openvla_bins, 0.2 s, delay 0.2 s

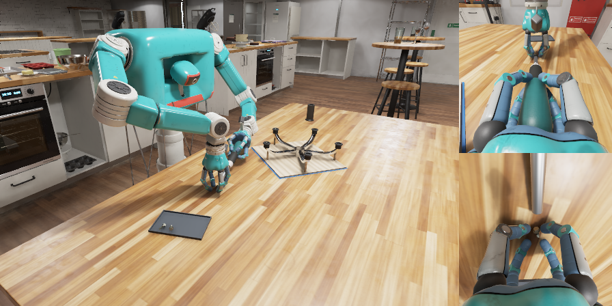R -45 111 972, -1 91 40, 44 36 -82, 26, tips 0 -20 123, 20 0 123, 0 20 123, -20 0 123. L 21 -3 1126, -31 56 -77, -72 -67 -20, 24, tips 0 16 122, 15 0 122, 0 -22 122, -23 0 122. Base. Camera 512, 0 -91 -41

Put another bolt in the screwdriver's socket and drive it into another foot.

128 128 128 128 128 128 52 128 128 128 128 128 128 128 128 128 128 128 128 128 131 123 128 129 130 19 128 128 128 128 128 128 128 128 128 128 128 128 128 128 128
